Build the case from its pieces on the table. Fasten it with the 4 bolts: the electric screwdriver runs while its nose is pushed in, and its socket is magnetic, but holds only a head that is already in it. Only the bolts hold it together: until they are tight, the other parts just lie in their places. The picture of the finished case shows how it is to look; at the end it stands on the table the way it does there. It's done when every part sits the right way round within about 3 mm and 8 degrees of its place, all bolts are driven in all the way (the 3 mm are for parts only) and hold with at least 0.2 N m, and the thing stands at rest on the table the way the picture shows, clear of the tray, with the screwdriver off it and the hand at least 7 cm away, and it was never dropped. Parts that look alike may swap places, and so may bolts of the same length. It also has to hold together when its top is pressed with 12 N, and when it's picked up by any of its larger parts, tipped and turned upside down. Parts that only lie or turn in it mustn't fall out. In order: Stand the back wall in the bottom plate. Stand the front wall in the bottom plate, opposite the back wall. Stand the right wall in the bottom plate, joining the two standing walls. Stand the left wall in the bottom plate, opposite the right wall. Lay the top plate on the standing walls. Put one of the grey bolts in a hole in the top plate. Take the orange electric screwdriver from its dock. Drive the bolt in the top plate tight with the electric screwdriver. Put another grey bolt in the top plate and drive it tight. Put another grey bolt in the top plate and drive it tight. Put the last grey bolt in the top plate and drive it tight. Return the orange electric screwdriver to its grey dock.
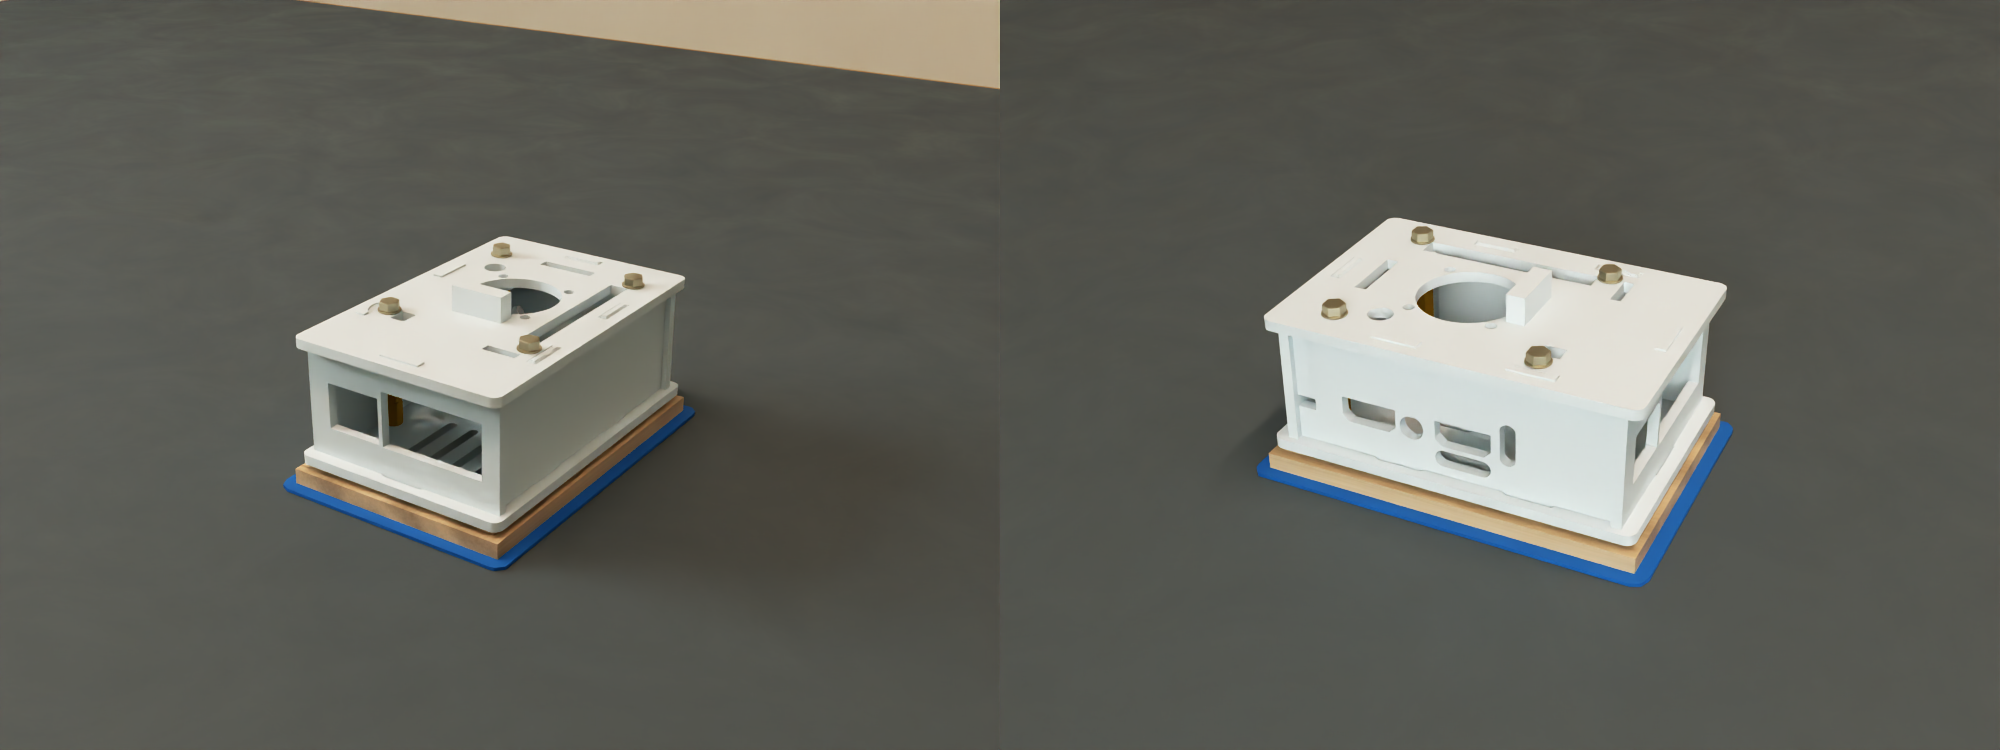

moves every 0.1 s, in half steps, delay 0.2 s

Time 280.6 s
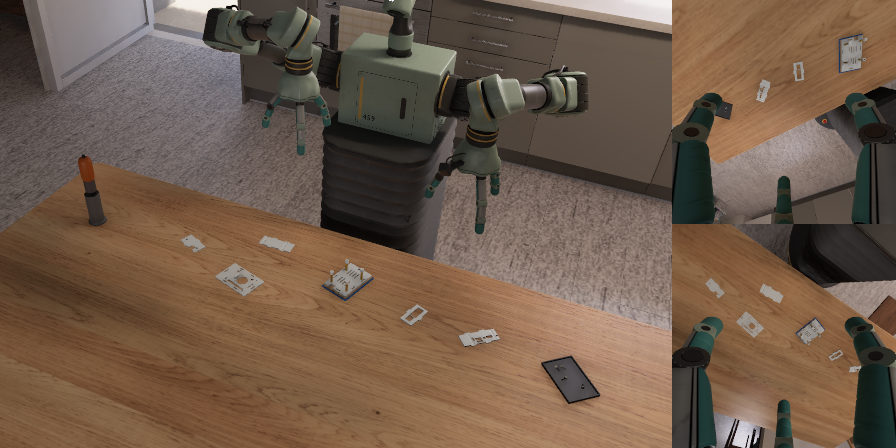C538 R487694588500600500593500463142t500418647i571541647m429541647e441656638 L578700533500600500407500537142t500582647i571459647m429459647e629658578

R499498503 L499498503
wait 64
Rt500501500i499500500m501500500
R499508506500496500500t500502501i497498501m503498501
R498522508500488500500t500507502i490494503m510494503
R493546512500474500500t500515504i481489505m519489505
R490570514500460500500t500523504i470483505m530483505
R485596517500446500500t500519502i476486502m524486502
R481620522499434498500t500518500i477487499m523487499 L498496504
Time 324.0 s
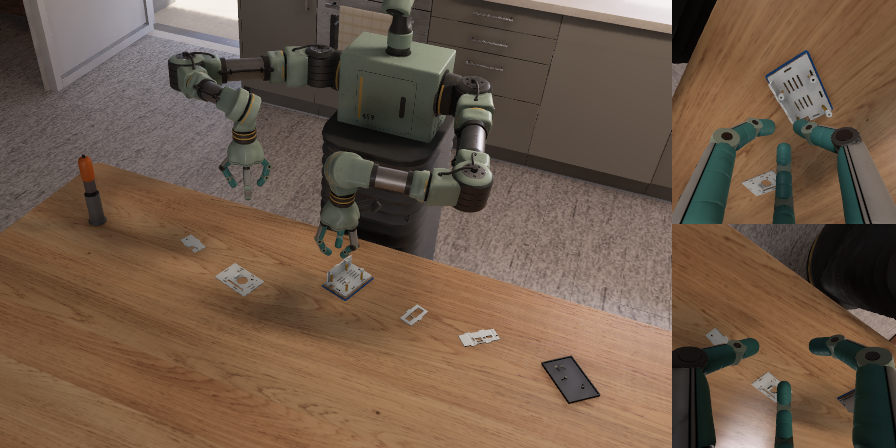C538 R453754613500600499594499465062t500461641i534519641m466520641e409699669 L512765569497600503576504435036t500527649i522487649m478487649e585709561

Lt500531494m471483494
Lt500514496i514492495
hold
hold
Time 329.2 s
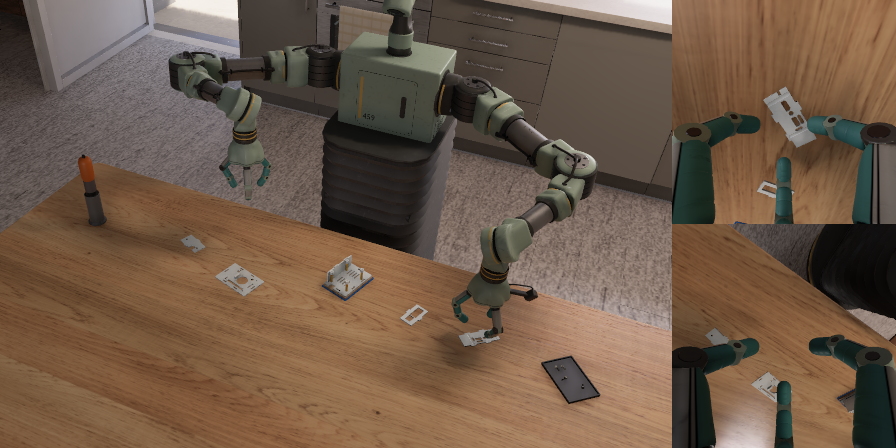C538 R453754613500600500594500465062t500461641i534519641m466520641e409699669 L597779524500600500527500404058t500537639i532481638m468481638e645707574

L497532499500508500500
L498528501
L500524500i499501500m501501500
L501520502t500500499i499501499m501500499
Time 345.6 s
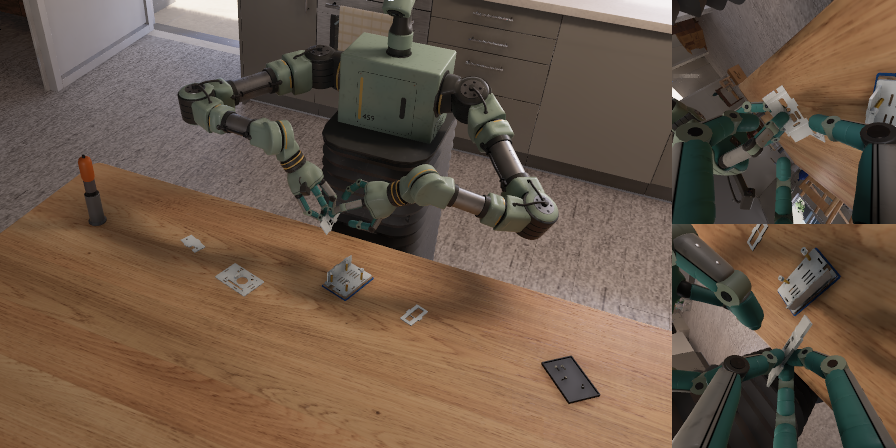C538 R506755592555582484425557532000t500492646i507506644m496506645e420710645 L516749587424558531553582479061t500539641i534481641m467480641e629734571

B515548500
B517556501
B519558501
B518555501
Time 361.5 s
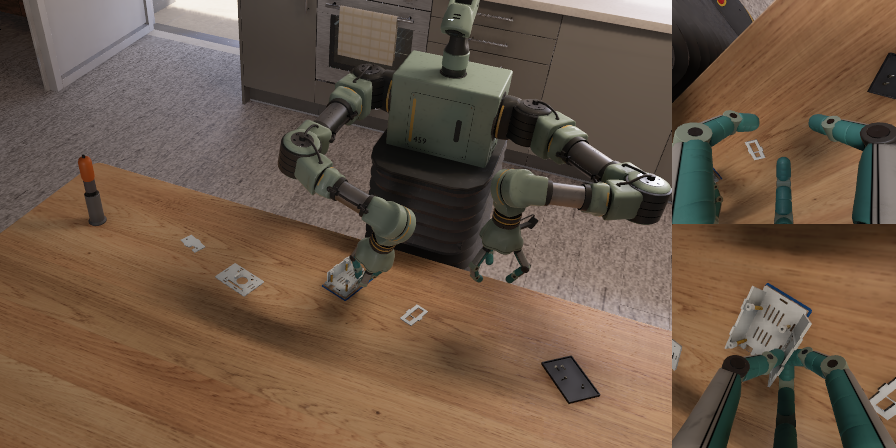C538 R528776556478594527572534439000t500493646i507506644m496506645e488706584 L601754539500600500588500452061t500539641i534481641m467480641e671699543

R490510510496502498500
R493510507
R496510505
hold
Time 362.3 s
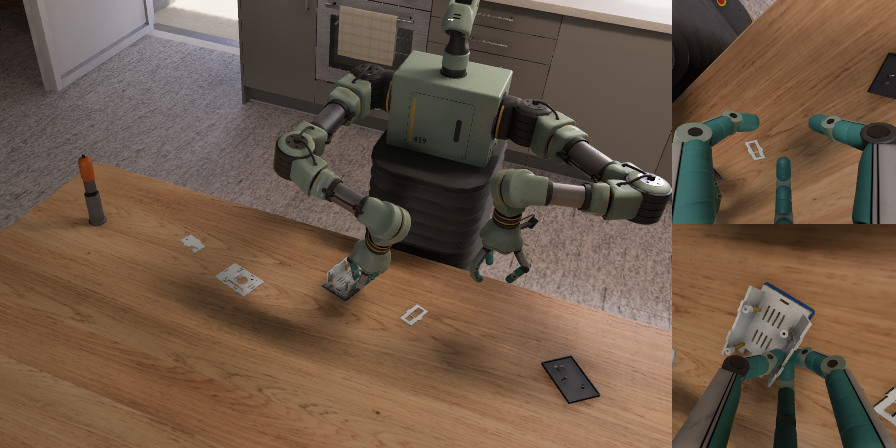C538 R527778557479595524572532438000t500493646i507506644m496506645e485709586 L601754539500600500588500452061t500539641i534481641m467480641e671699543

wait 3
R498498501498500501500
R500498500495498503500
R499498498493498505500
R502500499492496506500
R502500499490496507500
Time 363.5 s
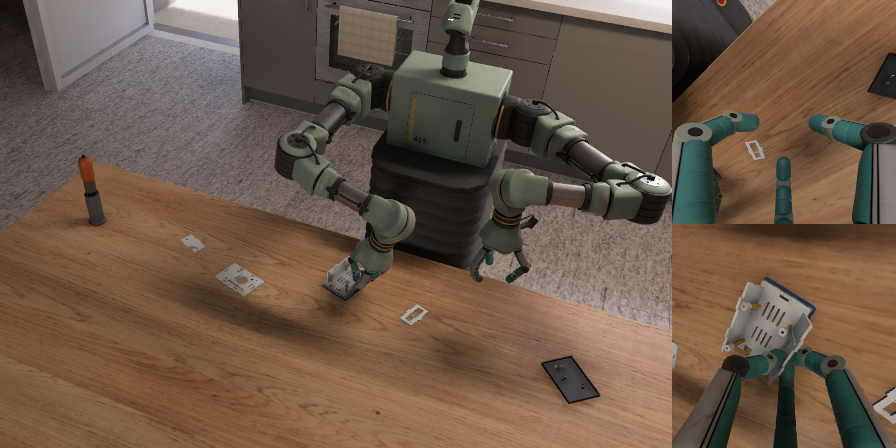C538 R527778556475595518572531438000t500492646i507506644m496506645e486708585 L601754539500600500588500452061t500539641i534481641m467480641e671699543

R494500509487502485500
R492500510485502479500
R489500512483502475500
R488500511482502474500
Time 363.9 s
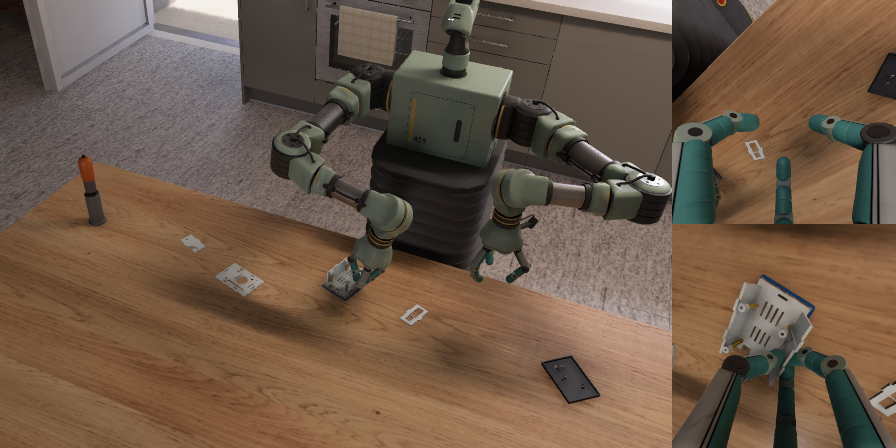C538 R527778556480597512573523436000t500493646i507506644m496506645e481710588 L601754539500600500588500452061t500539641i534481641m467480641e671699543

R489502512484502472500
R489504512485502474500
R491504511487502477500
R492504510490502482500
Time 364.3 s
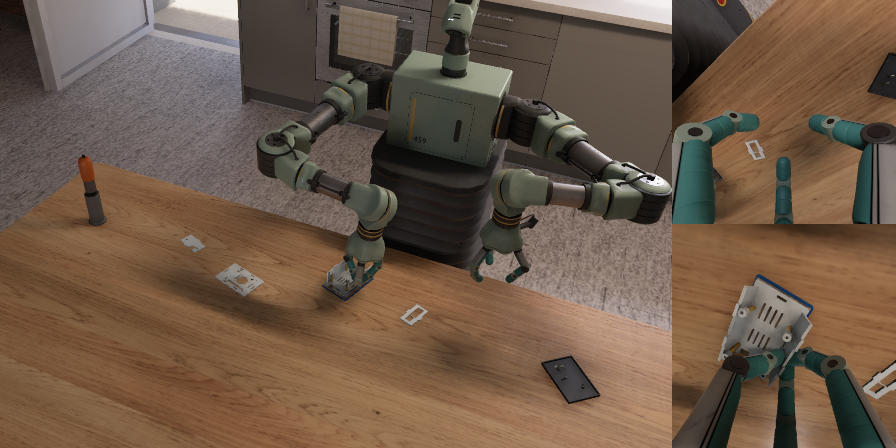C538 R526778557492600504574509434000t500493646i507506644m496506645e474713594 L601754539500600500588500452061t500539641i534481641m467480641e671699543

R493506507491502487500
R493506507491502487500
R495504506492500488500
hold
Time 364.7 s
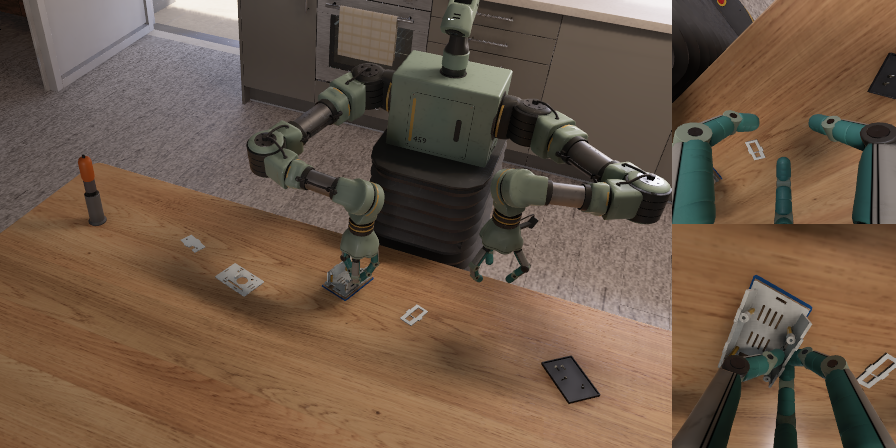C538 R525778558502600497574497433000t500493645i507506644m496506645e467717600 L601754539500600500588500452061t500539641i534481641m467480641e671699543

hold
hold
hold
hold
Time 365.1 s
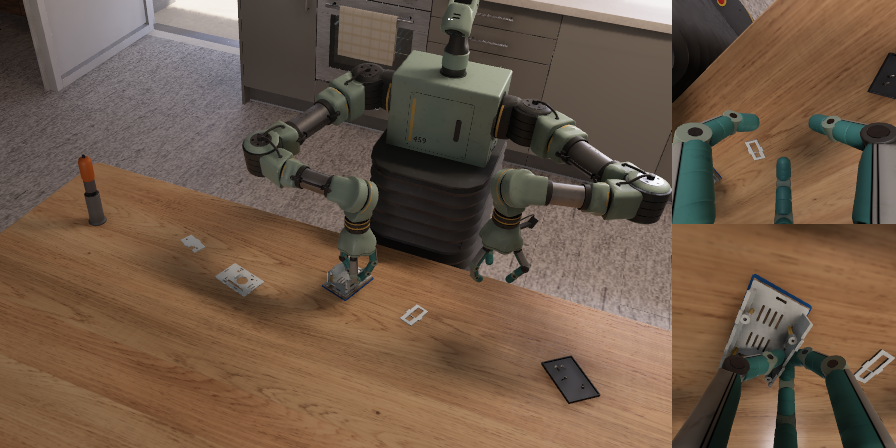C538 R525778558505600495574493433000t500493645i507506644m496506645e465719603 L601754539500600500588500452061t500539641i534481641m467480641e671699543

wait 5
R499498503504500502500
R503494501510500508500
R511490495524500520500
R518488488536498531500
R523486484542498537500
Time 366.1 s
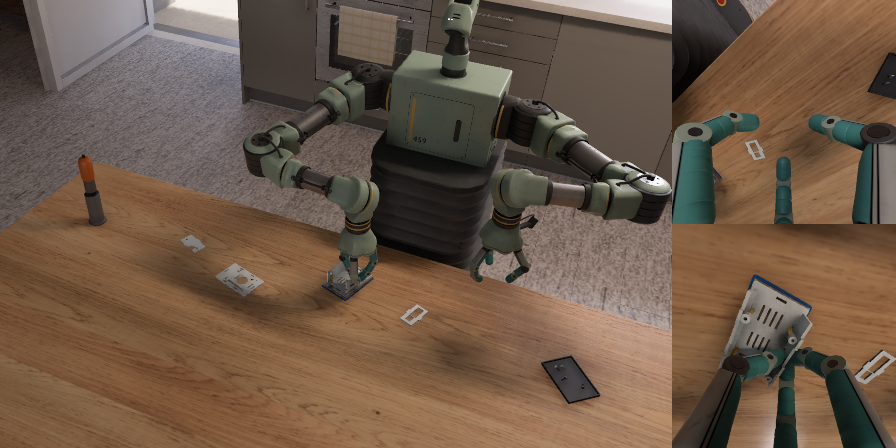C538 R525778558503600497574496433000t500493646i507506644m496506645e466718602 L601754539500600500588500452061t500539641i534481641m467480641e671699543

R521484485539498536500
R517486489531500527500
R510488493521500520500
hold
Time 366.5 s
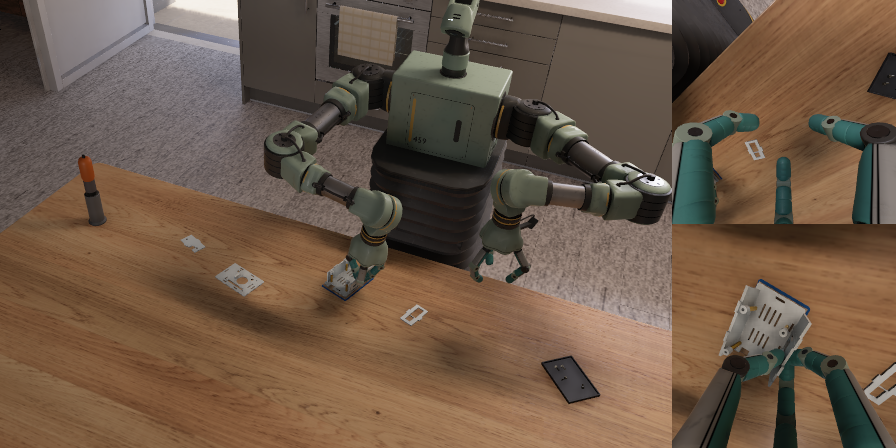C538 R528776556484597520573525436000t500492646i507506644m496506645e482709588 L601754539500600500588500452061t500539641i534481641m467480641e671699543

hold
hold
hold
hold
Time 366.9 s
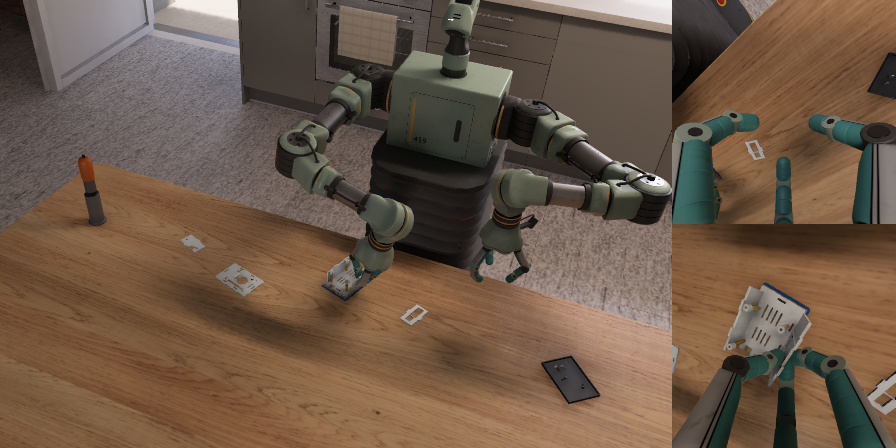C538 R528775556479595524571532437000t500492646i507506644m496506645e486707585 L601754539500600500588500452061t500539641i534481641m467480641e671699543

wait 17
R498502504
R496508505498500501500
R493512507497500502500
R491512508
R491510508
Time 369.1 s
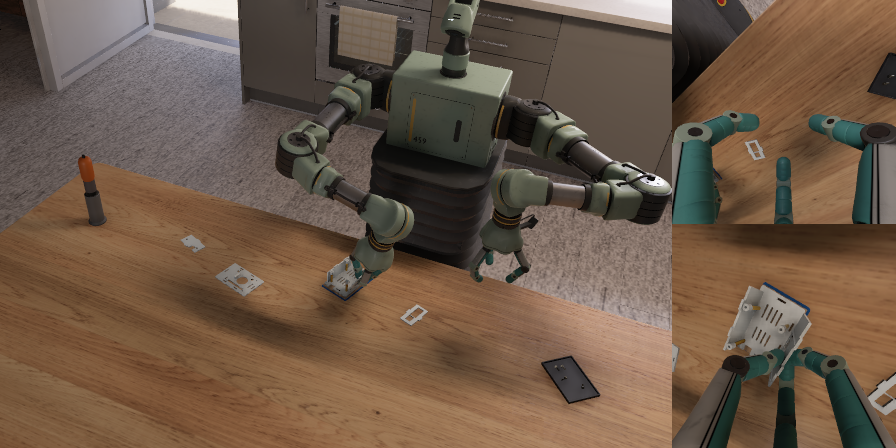C538 R528776556479595524571532437000t500492646i507506644m496506645e486708585 L601754539500600500588500452061t500539641i534481641m467480641e671699543

R492510506
hold
hold
hold
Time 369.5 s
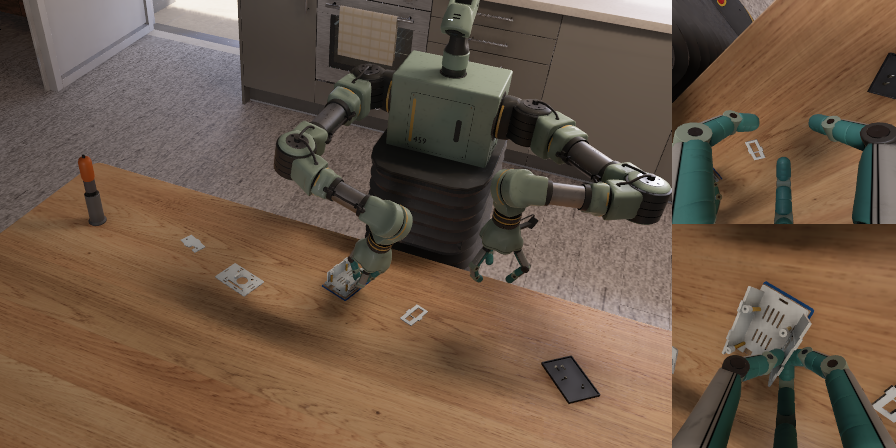C538 R527778557478595523571531437000t500493646i507506644m496506645e485709586 L601754539500600500588500452061t500539641i534481641m467480641e671699543

hold
hold
hold
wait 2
R499500503
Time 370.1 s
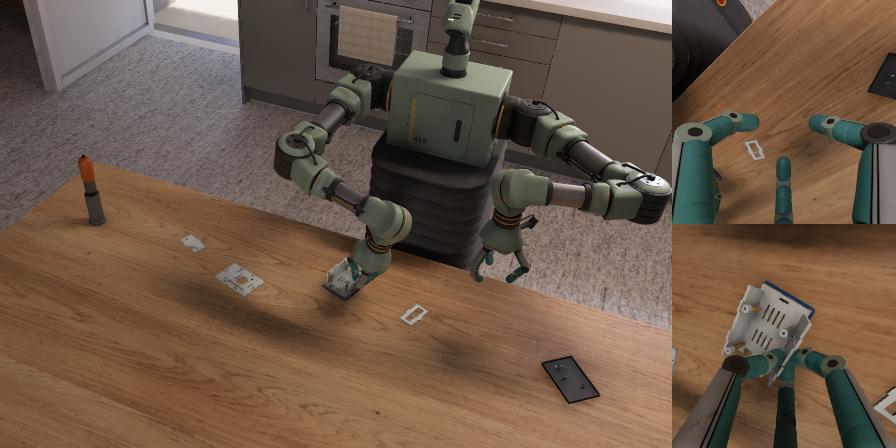C538 R527778556478595523571531437000t500493646i507506644m496506645e485709586 L601754539500600500588500452061t500539641i534481641m467480641e671699543

R498498501497498502500
R500498500495498503500
R500498500492496506500
R500500500490496507500
R501500502490496507500
R499500503489496505500
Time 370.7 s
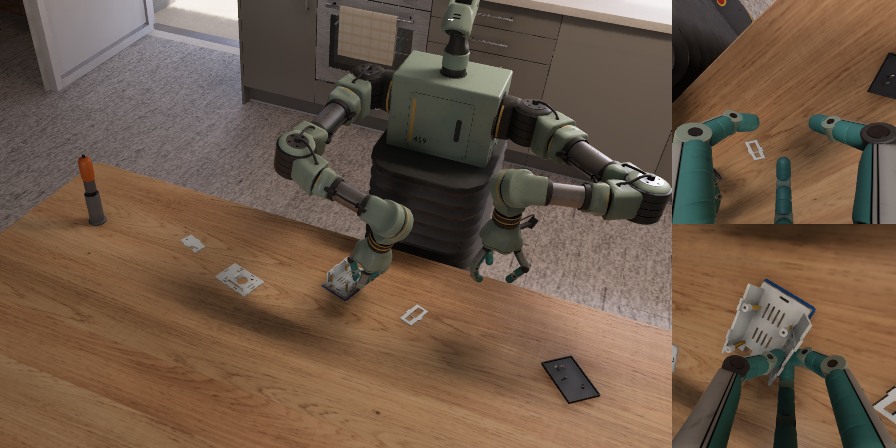C538 R527778556476595520571531437000t500492646i507506644m496506645e486708586 L601754539500600500588500452061t500539641i534481641m467480641e671699543

R499500503489498502500
R496500505488500493500
R495500506487500487500
R494500509485502481500
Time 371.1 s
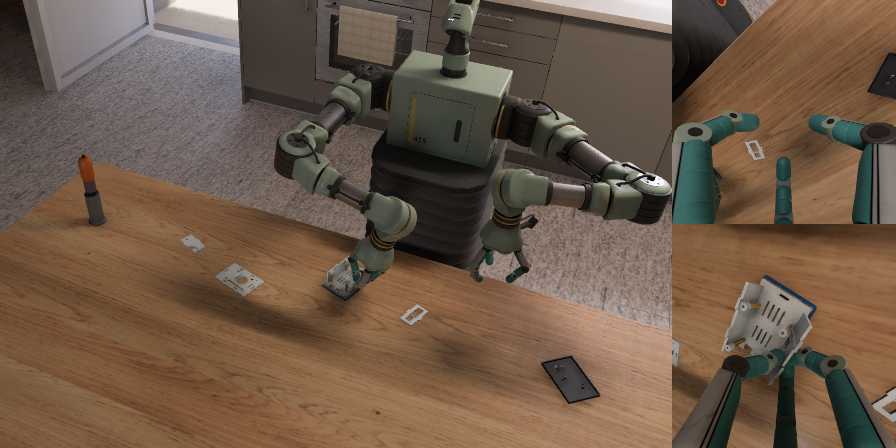C538 R527778556474595515571530437000t500492646i507506644m496506645e486708586 L601754539500600500588500452061t500539641i534481641m467480641e671699543

R492500510484502477500
R491500511483502475500
R488502511484502472500
R488502511485502474500
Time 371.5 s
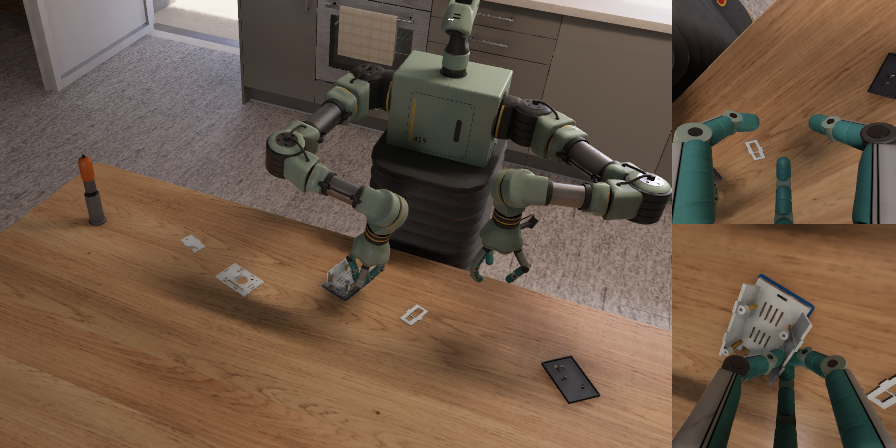C538 R527778557484598507573517434000t500492646i507506644m496506645e478711591 L601754539500600500588500452061t500539641i534481641m467480641e671699543

R490504510486502476500
R492504510489502481500
R492504510490502485500
R494504509491502487500
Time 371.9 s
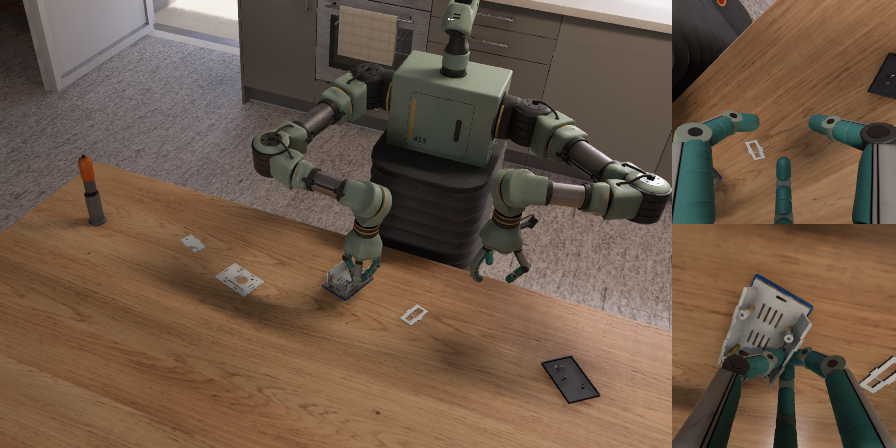C538 R526778558497600500574502433000t500493646i507506644m497506645e470715598 L601754539500600500588500452061t500539641i534481641m467480641e671699543

R493504507491502487500
hold
R496504505495500493500
hold
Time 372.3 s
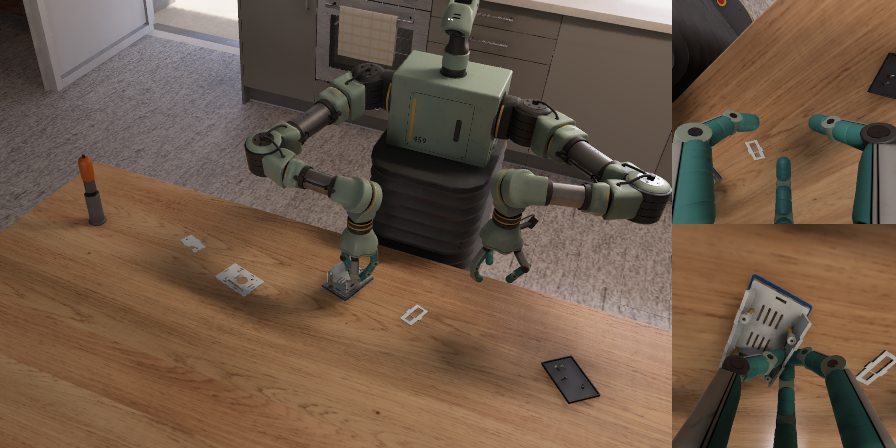C538 R525778558502600495573495432000t500493646i507506644m497506645e467717601 L601754539500600500588500452061t500539641i534481641m467480641e671699543

hold
hold
hold
hold
hold
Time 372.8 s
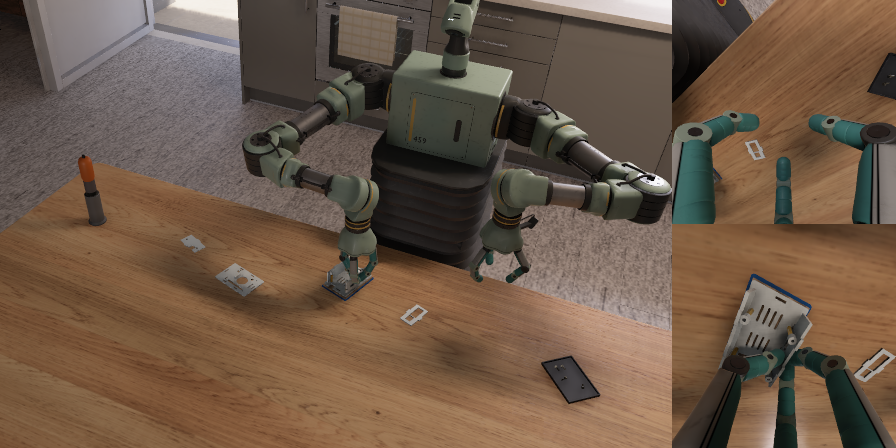C538 R525778558504600494573492432000t500493645i507506644m497506645e465719603 L601754539500600500588500452061t500539641i534481641m467480641e671699543

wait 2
R499500503504500502500
R501494502506500505500
R507490495517500515500
R512488489530498526500
R519486485538498534500
R523484484542498537500
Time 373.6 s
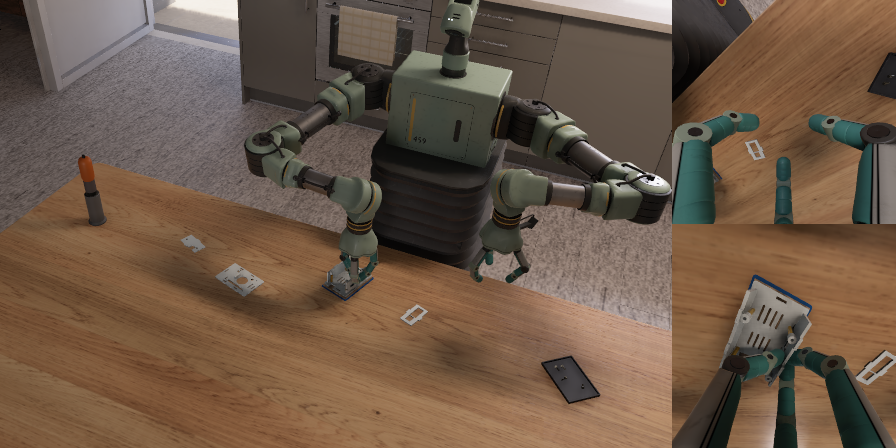C538 R525777558499600501574501432000t500492646i507506644m497506645e469716598 L601754539500600500588500452061t500539641i534481641m467480641e671699543

R520486486534498532500
R513488491526498524500
R507492495515500514500
R503494501507500507500
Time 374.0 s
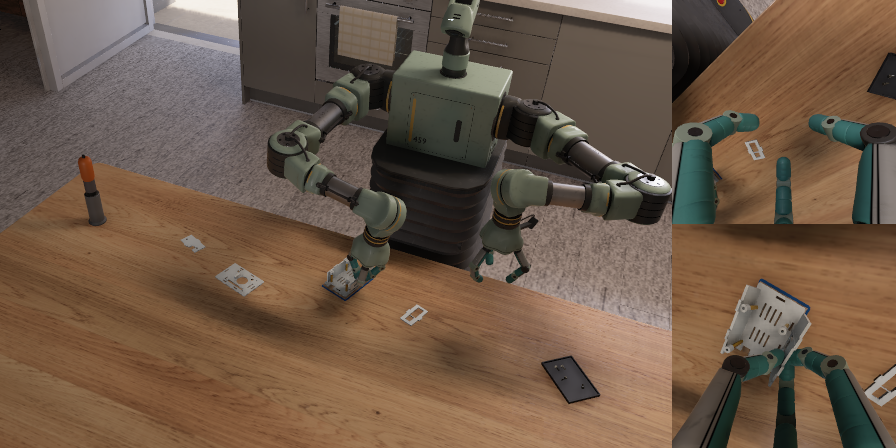C538 R528776556481596520572527436000t500492646i507506644m497506645e484708587 L601754539500600500588500452061t500539641i534481641m467480641e671699543

hold
hold
hold
hold
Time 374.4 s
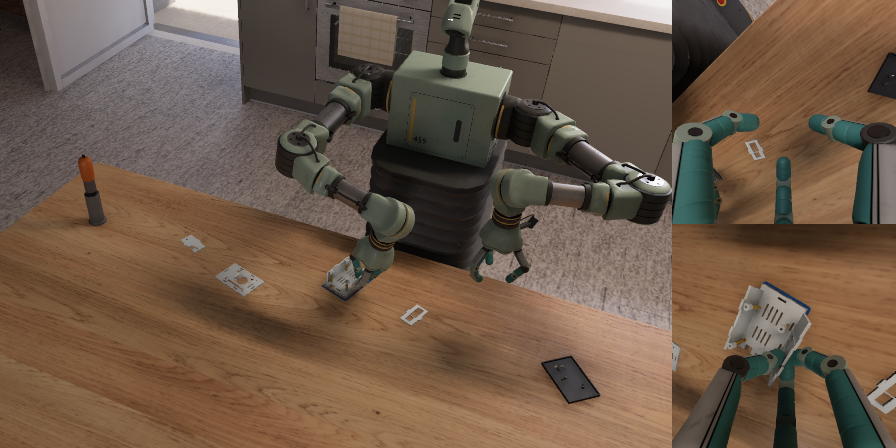C538 R528775556478595523571531437000t500492646i507506644m497506645e487707585 L601754539500600500588500452061t500539641i534481641m467480641e671699543

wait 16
R496504505
R493510507498500501500
R490512510
R490512510
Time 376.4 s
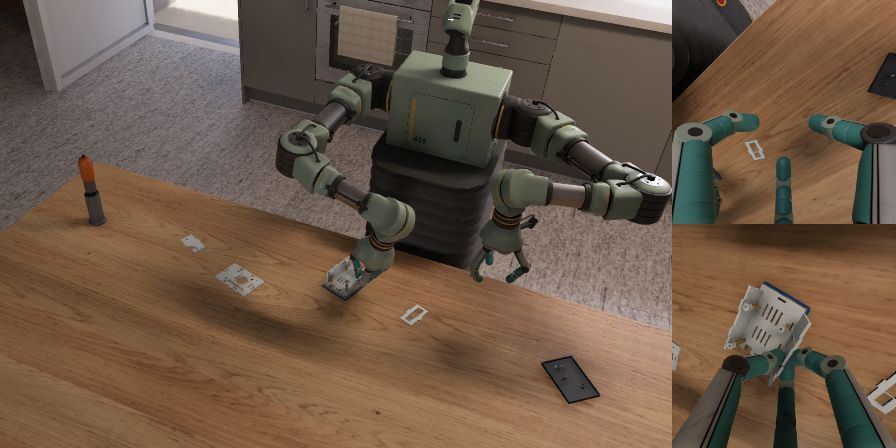C538 R528776556478595523571531437000t500492646i507506644m497506645e487707585 L601754539500600500588500452061t500539641i534481641m467480641e671699543

R493510507
R495510503
hold
hold
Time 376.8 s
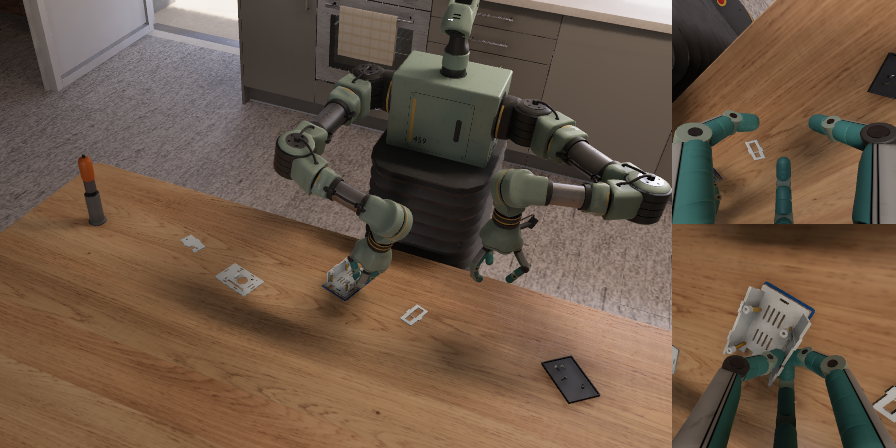C538 R527778557478595522571531437000t500492646i507506644m497506645e485708586 L601754539500600500588500452061t500539641i534481641m467480641e671699543

R498502504
R498502504
hold
hold
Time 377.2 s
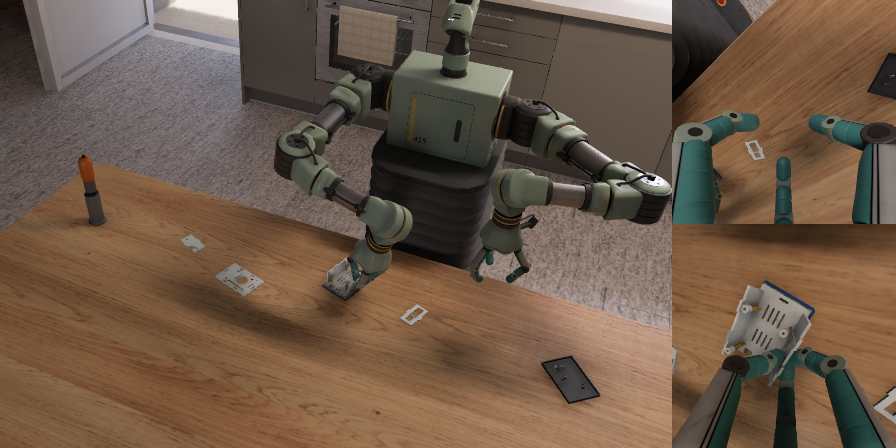C538 R527778556478595522571531437000t500493646i507506644m497506645e485708586 L601754539500600500588500452061t500539641i534481641m467480641e671699543

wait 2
R498500501498500501500
R498498501497500502500
R500498500495498506500
R500500500493498507500
R500500500491496508500
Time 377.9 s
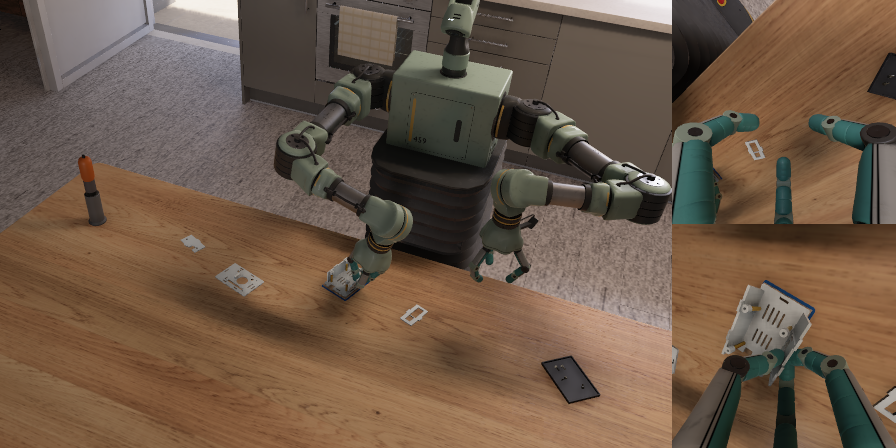C538 R527778556477595521571531437000t500492646i507506644m497506645e486708586 L601754539500600500588500452061t500539641i534481641m467480641e671699543

R501500502489496505500
R499502503488496503500
R498502504487498499500
R496502505487500492500
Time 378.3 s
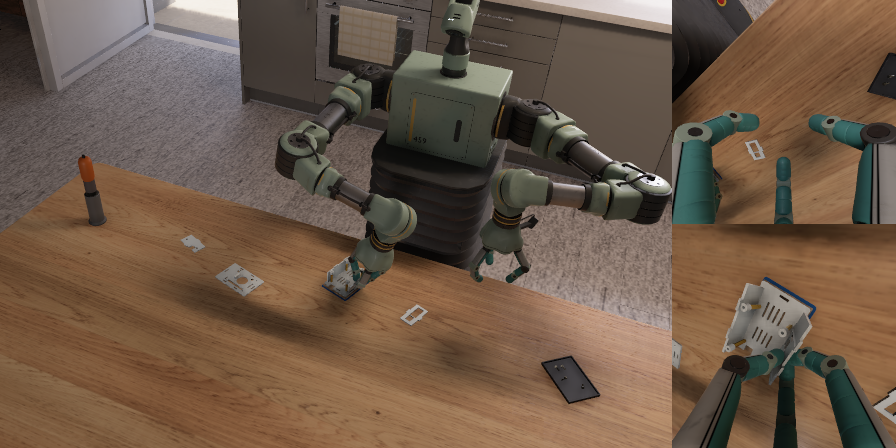C538 R527778556473595516571531436000t500492646i507506644m497506645e486708585 L601754539500600500588500452061t500539641i534481641m467480641e671699543

R495500506485500486500
R491500508484502480500
R490500510483502475500
R488500511484502472500
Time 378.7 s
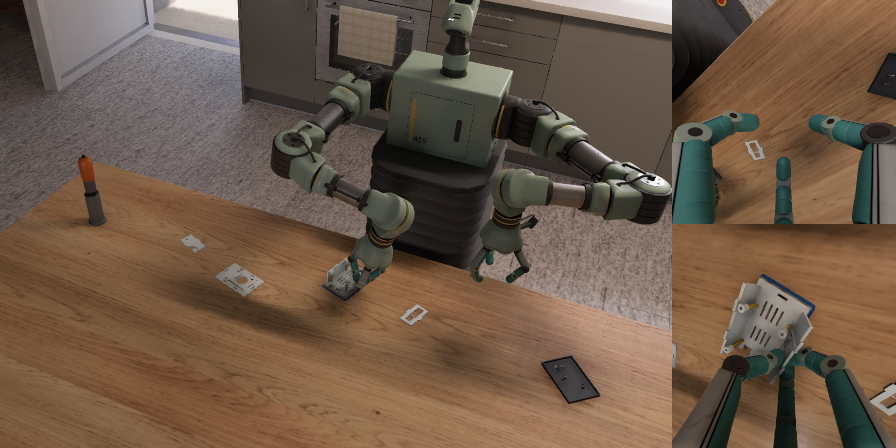C538 R527778556478597510572523435000t500493646i507506644m497506645e481709588 L601754539500600500588500452061t500539641i534481641m467480641e671699543

R488502511484502472500
R488504511485502474500
R490504510487502477500
R491504508489502483500
